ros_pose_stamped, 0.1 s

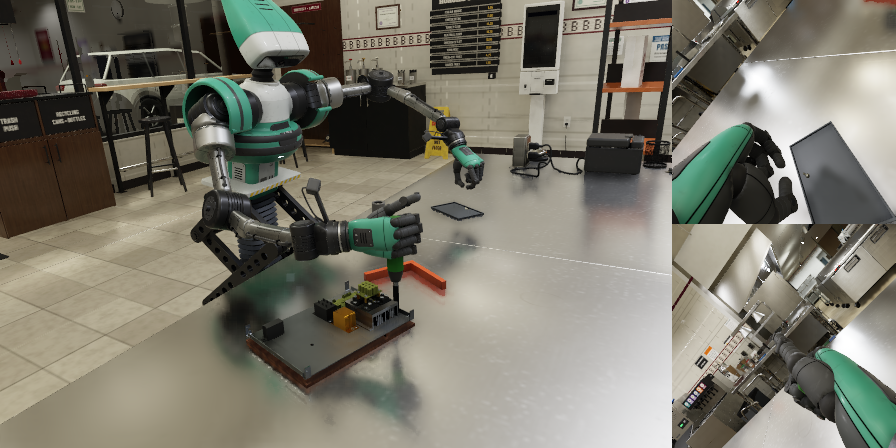R 704 -355 195, 50 87 2, 86 -50 12, 0, tips 66 95 80, 22 42 74, 5 40 74, -11 39 73, -29 45 75. L 588 308 67, 0 0 -100, -87 50 0, 4, tips 17 -34 106, 18 -61 108, 7 -43 74, -10 -40 66, -21 -39 59. Base. Camera 1034 -1159 484, -51 80 -32, 85 52 -6
right_pose: {position: {x: 0.7042, y: -0.3554, z: 0.1946}, orientation: {x: -0.583, y: -0.386, z: -0.639, w: 0.321}}
right_gripper: {position: 0.0000}
right_thumb: {thumb_x: 0.0655, thumb_y: 0.0951, thumb_z: 0.0801}
right_index: {index_x: 0.0217, index_y: 0.0422, index_z: 0.0744}
right_middle: {middle_x: 0.0049, middle_y: 0.0404, middle_z: 0.0737}
right_ring: {ring_x: -0.0115, ring_y: 0.0388, ring_z: 0.0727}
right_little: {little_x: -0.0287, little_y: 0.0448, little_z: 0.0750}
left_pose: {position: {x: 0.5880, y: 0.3077, z: 0.0665}, orientation: {x: -0.500, y: 0.866, z: -0.002, w: 0.002}}
left_gripper: {position: 0.0035}
left_thumb: {thumb_x: 0.0173, thumb_y: -0.0336, thumb_z: 0.1061}
left_index: {index_x: 0.0183, index_y: -0.0608, index_z: 0.1079}
left_middle: {middle_x: 0.0066, middle_y: -0.0434, middle_z: 0.0740}
left_ring: {ring_x: -0.0096, ring_y: -0.0405, ring_z: 0.0660}
left_little: {little_x: -0.0214, little_y: -0.0394, little_z: 0.0591}
base: {forward: 0.0000, left: 0.0000, turn_left: 0.000}

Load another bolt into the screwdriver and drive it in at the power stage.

right_pose: {position: {x: 0.7048, y: -0.3551, z: 0.1888}, orientation: {x: -0.581, y: -0.379, z: -0.642, w: 0.327}}
right_thumb: {thumb_x: 0.0645, thumb_y: 0.0952, thumb_z: 0.0804}
right_index: {index_x: 0.0220, index_y: 0.0436, index_z: 0.0709}
right_middle: {middle_x: 0.0049, middle_y: 0.0421, middle_z: 0.0695}
right_ring: {ring_x: -0.0117, ring_y: 0.0399, ring_z: 0.0697}
right_little: {little_x: -0.0288, little_y: 0.0448, little_z: 0.0740}
left_pose: {position: {x: 0.5889, y: 0.3072, z: 0.0662}, orientation: {x: -0.500, y: 0.866, z: -0.001, w: 0.001}}
left_gripper: {position: 0.0031}
left_thumb: {thumb_x: 0.0174, thumb_y: -0.0339, thumb_z: 0.1062}
left_index: {index_x: 0.0175, index_y: -0.0607, index_z: 0.1079}
left_middle: {middle_x: 0.0066, middle_y: -0.0433, middle_z: 0.0740}
left_ring: {ring_x: -0.0096, ring_y: -0.0402, ring_z: 0.0653}
left_little: {little_x: -0.0214, little_y: -0.0398, little_z: 0.0587}
base: {forward: 0.0000, left: -0.0002, turn_left: 0.000}
